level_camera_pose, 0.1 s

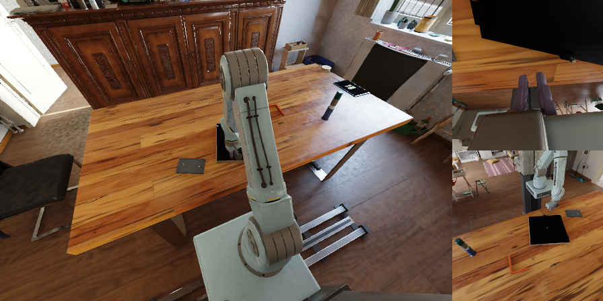R 33 655 511, 5 99 -10, 87 0 49, 14. Base. Camera 737, 0 77 64, 100 0 0
R508664378505599490587500549014 B500500500

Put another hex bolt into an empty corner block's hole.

R506664377506599485594500534014
